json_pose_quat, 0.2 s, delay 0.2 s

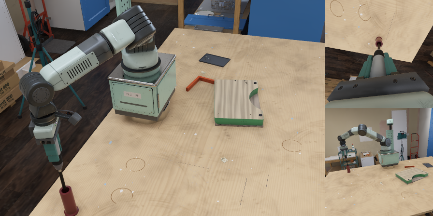R -40 -600 1025, 0 0 -100, 38 -92 0, 32. Camera 557 -1236 1749, -30 76 -58, 94 34 -5
{"arm": {"position": [-0.040, -0.600, 1.025], "rotation": [0.001, 0.981, 0.196, -0.001], "gripper": 0.032}}

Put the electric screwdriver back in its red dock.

{"arm": {"position": [-0.039, -0.599, 1.025], "rotation": [0.000, 0.981, 0.196, 0.000], "gripper": 0.000}}
